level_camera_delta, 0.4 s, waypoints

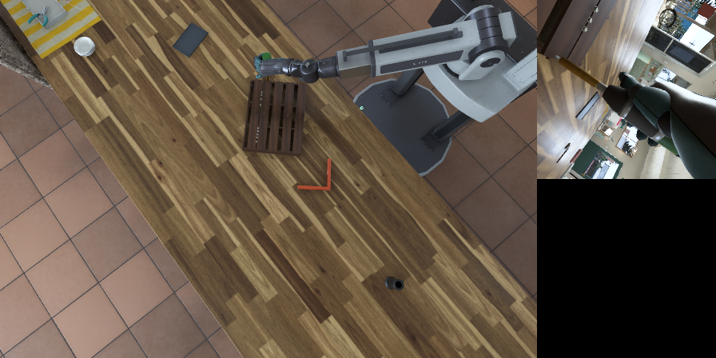R -54 1263 762, -47 25 85, -85 13 -51, 0, tips 65 96 78, 21 46 89, 5 36 83, -11 36 79, -28 42 75. Base. Camera 1434, -2 98 21, 100 2 0

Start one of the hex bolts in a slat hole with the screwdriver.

R499502501500500500500t500499501i500498494m500500494r500499494l500500499
